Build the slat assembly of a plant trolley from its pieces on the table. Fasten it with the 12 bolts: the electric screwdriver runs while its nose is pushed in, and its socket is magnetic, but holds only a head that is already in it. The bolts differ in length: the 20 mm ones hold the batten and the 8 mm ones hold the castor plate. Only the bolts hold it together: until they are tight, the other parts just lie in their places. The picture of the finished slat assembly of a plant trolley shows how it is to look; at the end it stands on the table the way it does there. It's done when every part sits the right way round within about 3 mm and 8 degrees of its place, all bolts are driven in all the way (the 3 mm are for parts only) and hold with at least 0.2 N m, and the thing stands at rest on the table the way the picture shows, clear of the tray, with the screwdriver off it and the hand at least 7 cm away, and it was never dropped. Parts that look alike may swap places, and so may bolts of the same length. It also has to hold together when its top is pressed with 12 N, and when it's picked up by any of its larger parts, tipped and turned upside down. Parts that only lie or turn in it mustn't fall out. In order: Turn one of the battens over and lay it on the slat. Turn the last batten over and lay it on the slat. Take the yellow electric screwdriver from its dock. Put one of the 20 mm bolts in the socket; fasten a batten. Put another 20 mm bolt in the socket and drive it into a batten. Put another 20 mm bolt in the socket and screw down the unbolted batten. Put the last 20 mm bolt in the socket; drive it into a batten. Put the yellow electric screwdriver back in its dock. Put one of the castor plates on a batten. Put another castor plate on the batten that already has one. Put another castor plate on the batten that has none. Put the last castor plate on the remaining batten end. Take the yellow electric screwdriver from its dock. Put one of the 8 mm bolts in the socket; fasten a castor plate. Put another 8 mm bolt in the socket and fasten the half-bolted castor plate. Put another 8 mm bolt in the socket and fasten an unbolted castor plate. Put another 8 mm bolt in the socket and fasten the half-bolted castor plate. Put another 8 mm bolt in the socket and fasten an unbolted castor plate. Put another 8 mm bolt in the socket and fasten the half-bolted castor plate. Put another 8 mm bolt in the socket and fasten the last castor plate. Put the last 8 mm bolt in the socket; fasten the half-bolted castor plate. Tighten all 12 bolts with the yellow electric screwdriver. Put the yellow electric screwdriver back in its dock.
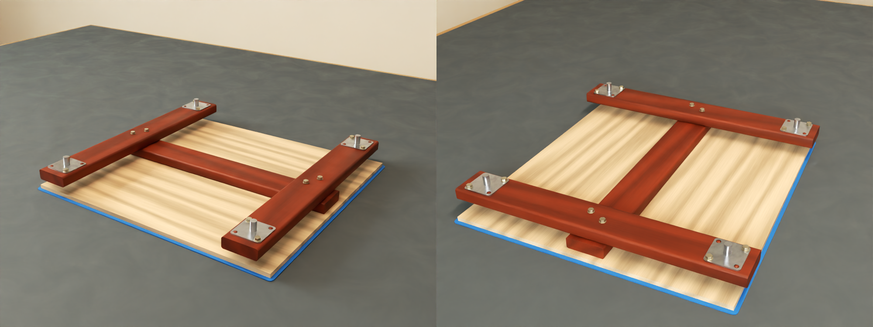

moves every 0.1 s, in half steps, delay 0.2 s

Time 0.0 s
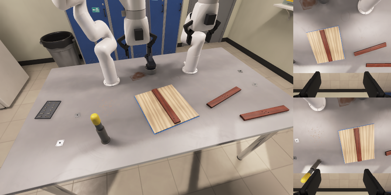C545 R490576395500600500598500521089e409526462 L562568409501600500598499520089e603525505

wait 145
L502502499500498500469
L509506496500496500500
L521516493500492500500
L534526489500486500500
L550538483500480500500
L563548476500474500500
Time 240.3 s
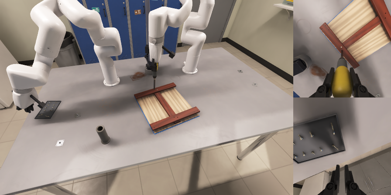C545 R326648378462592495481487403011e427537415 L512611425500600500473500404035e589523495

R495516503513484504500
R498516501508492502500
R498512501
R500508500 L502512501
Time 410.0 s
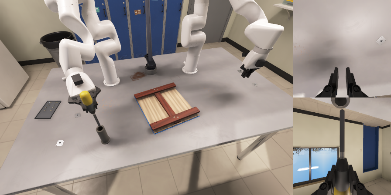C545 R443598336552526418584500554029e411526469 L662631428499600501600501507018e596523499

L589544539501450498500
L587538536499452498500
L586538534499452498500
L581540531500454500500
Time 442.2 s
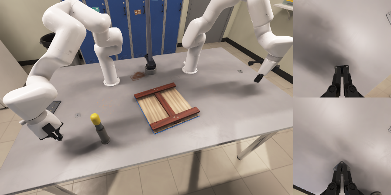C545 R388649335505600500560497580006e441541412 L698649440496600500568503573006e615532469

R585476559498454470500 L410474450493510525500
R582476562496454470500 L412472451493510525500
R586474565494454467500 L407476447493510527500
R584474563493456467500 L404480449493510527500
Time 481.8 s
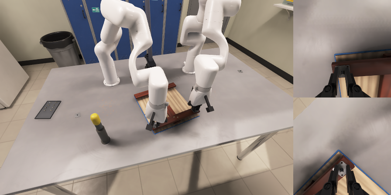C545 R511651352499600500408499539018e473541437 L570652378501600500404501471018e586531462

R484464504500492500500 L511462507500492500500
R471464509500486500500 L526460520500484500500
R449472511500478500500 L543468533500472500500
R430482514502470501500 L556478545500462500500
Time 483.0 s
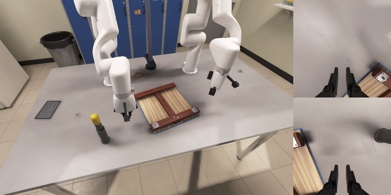C545 R470643361500600500403500476018e444526444 L602642403501600499455500411018e593523489

R400504522502454501500 L580502563500444500500
R396504525502454501500 L583502566500440500500e503504542
R396504525500454500500 L584502565500440500500
R398506526500454500500e435504532 L582502564500442500500
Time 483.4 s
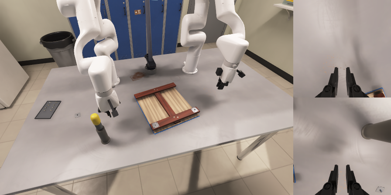C545 R448644366500600500418500443018e429524449 L620643417501600499498499400018e594523499

R396506523502454501500 L581504568502442501500
R396508523502454501500 L583504568502442499500
R399506522500454500500 L581502566501440498500
R399504520500456500500 L578502563501442498500
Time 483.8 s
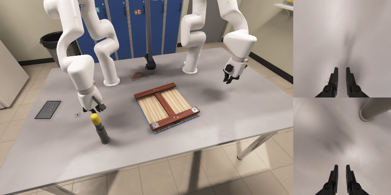C545 R425646371500600501443501418018e415525456 L638644432500600500542500409018e593524505

R402506519500456500500e468510520 L581500562500442500500
R406512518499460502500 L581502562500442500500
R423520514501466502500 L584502563501440498500
R445524510502474501500e490504485 L582506562502442499500
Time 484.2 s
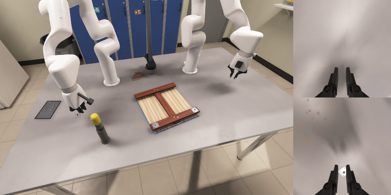C545 R403647376501600500473500404018e407527462 L656644446500600500578499437018e592524505

R465526505500486500500 L581504560500442500500
R479528502499492502500 L581502562500440500500
R492524498 L584500565501440498500
R498518499 L579502561501444498500
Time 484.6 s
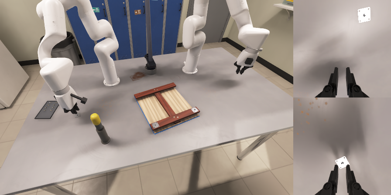C545 R392653378501600501489501401018e404528459 L674645459500600500597500478018e597523498

R502512499 L578506563500444500500
R502506499 L571508557500448500500
L556514546500460500500
L542518534501470498500
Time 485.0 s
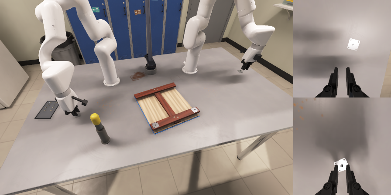C545 R392656378500600501490501400018e404528455 L691646473500600500598500520018e606524490

L526522520501480498500
L514518510501490498500
L504514501
L501508498500500500500
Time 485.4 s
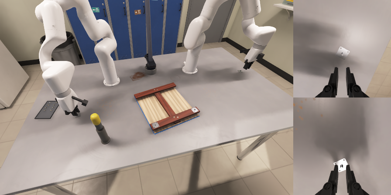C545 R392656378500600501490501400018e404528455 L700650480500600500592500540018e614527483

L498506499
L500502500
hold
hold
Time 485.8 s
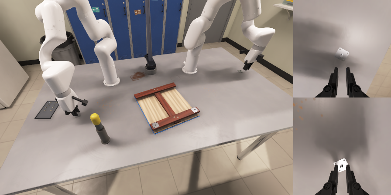C545 R392656378500600501490501400018e404528455 L700651480500600500591500540018e616528481

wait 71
R500504500 L497498503
R500508500 L495494509
R500512500 L493496517
R500512500 L490500522
R499510502 L489506524
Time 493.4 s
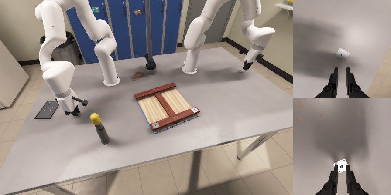C545 R392657378499600501490501400018e403528455 L699651480500600500592500540018e615528482

R500508500500500500482 L492508523
R500504500 L491518516
L495522509
L498520501
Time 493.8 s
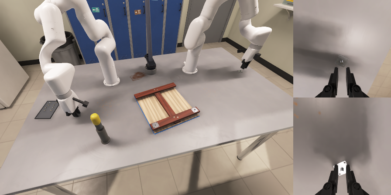C545 R392659378500600501490501400018e401529453 L697652485500600500592500540018e614527484

L500516500
L500510500
L500506500
hold
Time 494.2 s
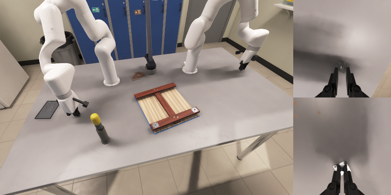C545 R392659378500600501490501400007e401529453 L697656486500600500592500540018e617528482

L500502500
hold
hold
hold
hold
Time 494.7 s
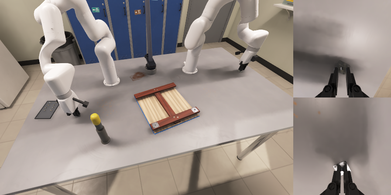C545 R392659378499600501490501400006e401529453 L697657486500600500592500540018e617529481

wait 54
L500502500
L500506500
L500510500
L500514500
L500512500
L498508499
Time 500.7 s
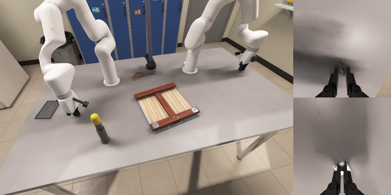C545 R392659378500600501490501400006e401529453 L697658486500600500592500540018e618529481

L500504500
hold
hold
L500500500501500498482
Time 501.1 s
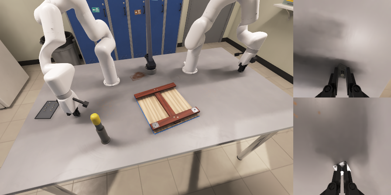C545 R392659378500600501490501400006e401529453 L696660486500600500592500540018e620530480

hold
hold
hold
hold
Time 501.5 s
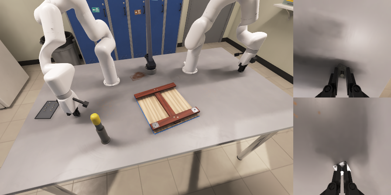C545 R392659378500600501490501400006e401529453 L697660486501600501592499540018e620530480

hold
hold
hold
hold
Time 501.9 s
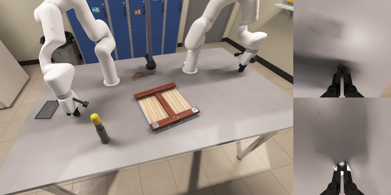C545 R392659378500600501490501400006e401529453 L696660486501600501592499540006e620530480

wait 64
R500498500 L500496500
R500494500 L500492500
R500484500 L501484498
R498472499 L501474498
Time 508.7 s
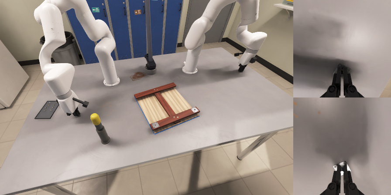C545 R392659378500600501490501400006e402529453 L696660486501600501592499540006e619530480

R501458498501504498500 L495462495499504502500
R502446501502512494500 L487458488498510506500
R504428501503522490500 L472456474499520510500
R501414502503530488500 L456462463498528514500
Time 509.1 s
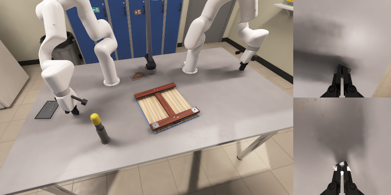C545 R392654378500600501489501401006e405527457 L696655486500600500592499539006e615528483

R500404500506540485500 L440468448495538519500
R500400500511550482500 L428474439490546522500
R502400499514556481500 L421480433487550523500
R504398499516558480500 L417482433485552523500
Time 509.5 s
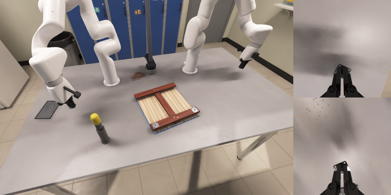C545 R392636378508600501468503405006e404529472 L687646478491600499598509520006e607525490

R502398501518556480500e504498501 L417484432483550522500
R504396499520556481500 L418484430482550522500
R513404497522558481500 L418484428477550523500
R527422493524554482500 L421482433475548522500
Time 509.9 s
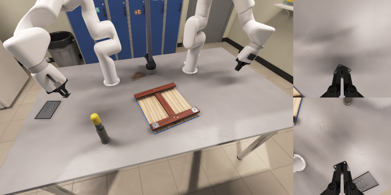C545 R393614378522597505434519428006e405530476 L670642464475597495595524482006e601524494

R545438486526554482500 L417482432473548522500
R561462482528554483500 L419484432472546519500
R579478476530554483500 L416484427470546519500
R590488473531552484500 L416482427468544518500
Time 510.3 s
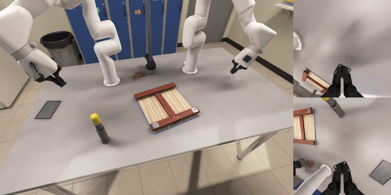C545 R398597376537592508414538465006e409527472 L652638449458590491577531445006e600523495

R601498474533550484500 L416482427464542519500
R601500474533550484500 L420482430462540519500
R599500473533548486500 L420484430462540517500
R597498471535546487500 L422484431460538516500
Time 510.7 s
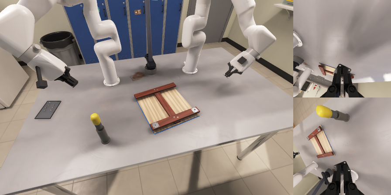C545 R418594370551585512414550510006e414525465 L634635434443581488550523416006e599523492

R601500472539546486500 L418484430458536517500
R601500472541546486500 L420482430456532517500
R599500471543544487500 L418482430456532517500
R601498472545542487500 L418478428452530516500
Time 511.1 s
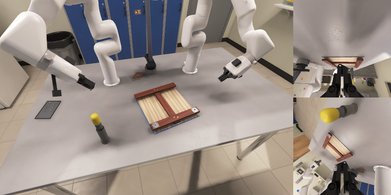C545 R439594364563576514430549552006e419524458 L617631419429569485521500402006e600524487

R601498472545540487500 L418478428450528515500
R601498472547538488500 L418480430450526515500
R601500472549536489500 L420482430450524515500
R599500473548534490500 L425480434450522515500
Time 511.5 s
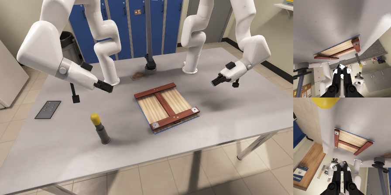C545 R460593358574565516455531584006e426524451 L599627404418555482500468405006e600525480

R596498475549534489500 L423480431448518515500
R600496476551532489500 L420482430446518516500
R596494475551528489500 L421486433446514514500
R601494474555526490500e549518464 L420486428446512514500
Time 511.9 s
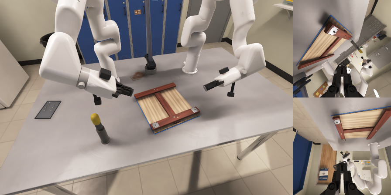C545 R482594352583553518481497598006e434525442 L582622389410538480489435425006e600527470

R601498474555524490500 L418484430446510514500
R601496472555524490500 L419482432444508514500
R601500474557522491500 L420480437447506512500
R600500476558520491500 L423482439453502512500e486528455
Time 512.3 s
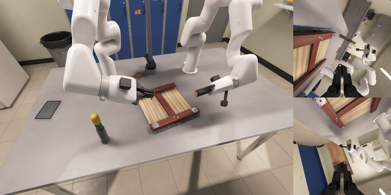C545 R503593347590539520498459591006e444529434 L564619374404520479491410458006e600532459

R591506477558516491500 L435486451462500510500
R585512478559514489500 L445490460471500509500
R567530483559512489500 L459496474482498505500
R547548486558512491500 L469498485491498502500
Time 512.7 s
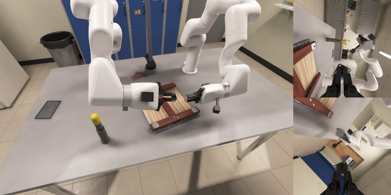C545 R525593342595525521506424564006e453535425 L548615362402504479498400492006e598538449

R527566493556508493500 L481500493
R516570500550506491500e523544463 L491500495
R514566502541504495500
R519550505530502496500
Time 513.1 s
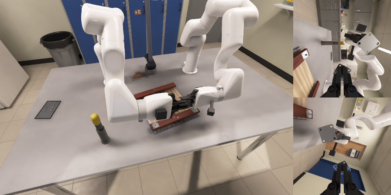C545 R536603339597509522504403525006e459544417 L541614358402500478500400501006e596540447

R520528503518500497500
R516516502509500498500
R515504504
R510502503
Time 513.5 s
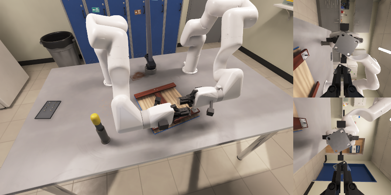C545 R540614340598501521501400501006e462551411 L540615358402500478500400501006e596540447

R506502502
hold
hold
hold
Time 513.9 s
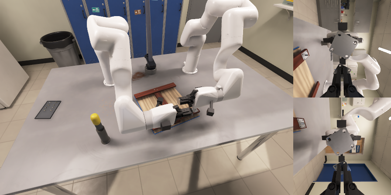C545 R542615340598500521500400500006e463551411 L540615358402500478500400501006e596540447

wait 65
R496500499 L504498501
R490500499 L508500502
R482502499496500501500 L514502508499500498500
R477504502491500504500 L518506517498500491500
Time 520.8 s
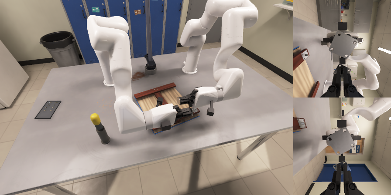C545 R542615340598500521500400500006e463551411 L541614358402500478500400501006e596540447

R470506510482498505500 L520510532495500482500
R466508520473496509500 L515518550491502471500
R465512530461496512500 L508526569488506459500
R467516539450492515500 L501530581487508451500
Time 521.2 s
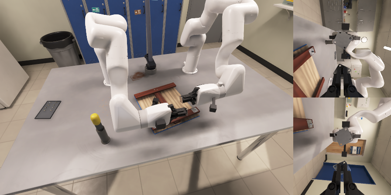C545 R536616342598505521503401511006e461549412 L545616364403509478490401504006e596537451

R466520542445490518500e496462546 L498532589486508444500
R467520545445486518500 L495534594487512442500
R468520549443482518500 L497534595487516441500
R468520549445480518500 L499534595489518441500
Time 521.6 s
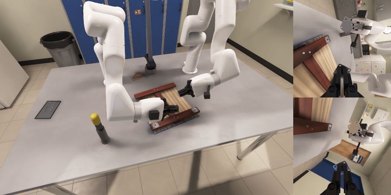C545 R528620350595524522512412547006e460542420 L545623382411541481456411515006e593528468

R467520551445478518500 L498534597490520439500
R468518547449476519500 L498534591491520442500
R466518547449472519500 L495534592493524442500
R468518549449470519500 L497532593495526443500
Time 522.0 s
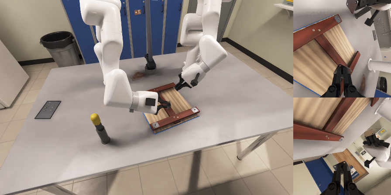C545 R521624361587545521511440580006e455533431 L545630402433573487427439530006e591523491

R466520549453468520500 L498532591499526444500
R464518546453464520500 L497532593503528445500
R464518546455462519500 L502534584504526449500
R467518551457460519500 L503534571505522458500
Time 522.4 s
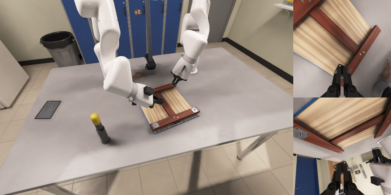C545 R514628371575564520496475597006e446527441 L545637422467594494416474547006e590524508

R467518551461458520500 L502536554505516468500
R468516549463458521500 L500534537504512478500
R466518549465456521500 L501534525504508487500
R468518549468454520500 L499528510
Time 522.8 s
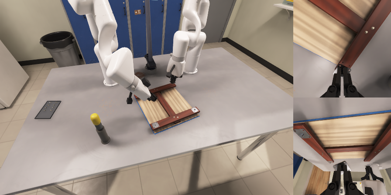C545 R506631381558579518467503594006e435524449 L545645435495600499420497559006e587526514

R466518549469450521500 L499522504
R464518546473450524500 L499514502
R465516544477450523500 L500508500
R464516548477448523500e467504522
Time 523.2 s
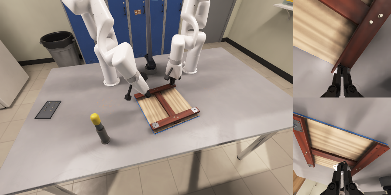C545 R499635392540591514435517574006e425523455 L545650438499600500421499561006e586525509

R464514548481448524500
R468516549485448525500
R470518542488452522500
R471524538490456520500
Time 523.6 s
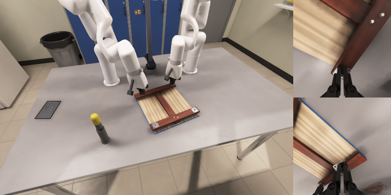C545 R492638402519598510409513540006e418524460 L545651438499600500421499561006e585524508

R477528531494466515500
R483532522497478512500
R492530512500488506500
R496528505499494502500
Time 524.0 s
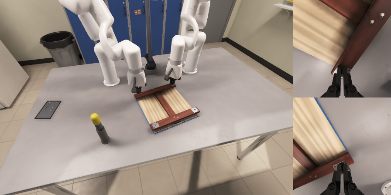C545 R486644410503600507401503511006e417524463 L545651438499600500421499561006e585524508

R499522502
R499516504
R501508502500500500500
R500504500
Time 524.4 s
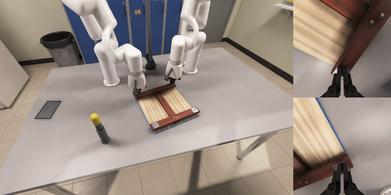C545 R485649411501600507400501507006e421523460 L545651438499600500421499561006e585524508

hold
hold
hold
hold
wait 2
